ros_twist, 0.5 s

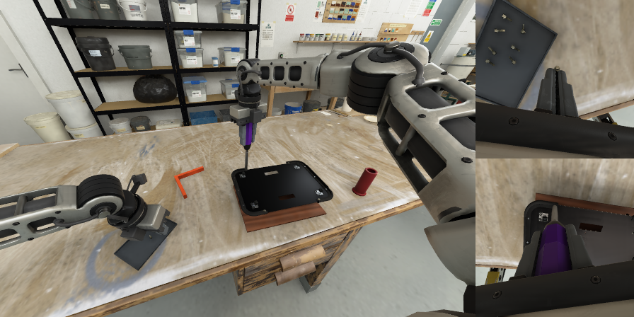R 576 -231 216, 0 1 -100, 26 -97 0, 29. L 434 78 66, 20 -24 -95, -46 -88 13, 2. Base. Head -20 35. Camera 122 -30 485, 77 -28 -57, -34 -94 0

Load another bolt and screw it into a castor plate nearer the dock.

right_twist: {linear: {x: 0.000, y: 0.000, z: -0.003}, angular: {x: 0.00, y: 0.00, z: 0.00}}
right_gripper: {position: 0.000}
left_twist: {linear: {x: -0.013, y: -0.090, z: 0.026}, angular: {x: -0.16, y: -0.26, z: -0.62}}
left_gripper: {position: 0.000}
cmd_vel: {linear: {x: 0.000, y: 0.000}, angular: {z: 0.000}}
head: {pan: 0.00, tilt: 0.00}
